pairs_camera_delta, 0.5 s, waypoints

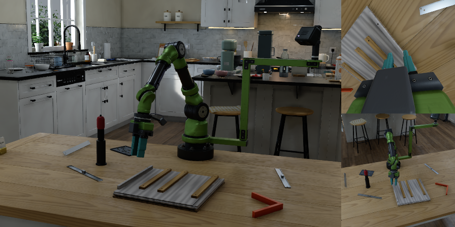R -125 152 1690, -14 99 1, -62 -10 78, 30. Camera 1327, 2 -98 -18

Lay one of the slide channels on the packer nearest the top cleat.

position x=-91 y=+7 z=+39 rotation rx=+0.6 ry=+34.9 rz=+0.9
